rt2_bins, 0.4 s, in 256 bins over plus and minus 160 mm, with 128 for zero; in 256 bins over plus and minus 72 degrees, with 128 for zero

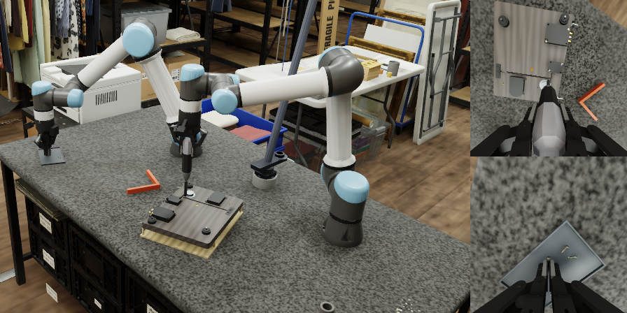R 569 -729 28, 0 1 -100, -91 -42 0, 2. L 388 -57 251, 1 0 -100, 50 -87 0, 32. Camera 1482 1122 1032, -67 -59 -44, -69 72 9

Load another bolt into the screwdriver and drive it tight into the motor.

0 128 128 128 128 128 128 255 128 128 131 128 128 128 188
